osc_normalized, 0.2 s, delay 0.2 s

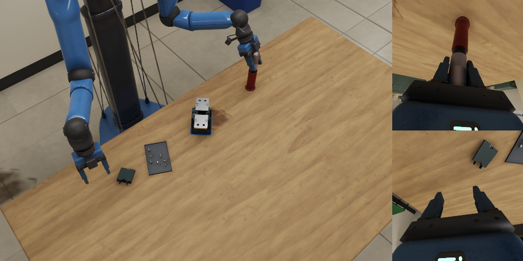R 494 -431 158, 21 -4 -98, 17 98 0, 70. L 463 394 153, 46 11 -88, -25 97 -1, 39. Base. Camera 1242 -577 1359, -45 37 -81, 64 77 -1

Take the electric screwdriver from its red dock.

[-0.014, 0.127, -0.044, -0.018, 0.017, 0.173, 0.12, 0.001, 0.000, 0.062, 0.000, 0.000, 0.000, 0.98, 0.000, 0.000, 0.000]
